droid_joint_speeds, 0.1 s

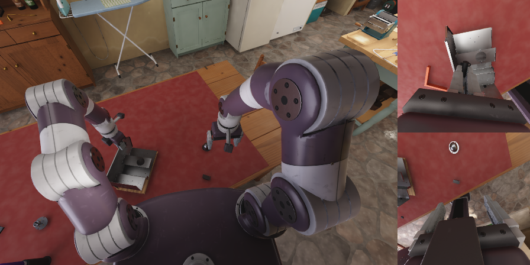R joints -10 -3 29 123 0 32 10, 320 -143 1105, 1 0 -100, 0 -100 0, 94. L joints 18 40 27 87 -1 27 126, 452 317 952, -1 0 -100, -60 -80 1, 11. Torso joints 830. Base. Camera 11 -8 1692, 53 -7 -84, -13 -99 0

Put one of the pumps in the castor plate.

[0.00, -0.01, 0.00, 0.01, 0.00, 0.00, 0.00, 0.00, -0.20, 0.08, 0.01, -0.08, 0.02, -0.06, 1.03, 1.00, 0.000, 0.000, 0.000, 0.00]
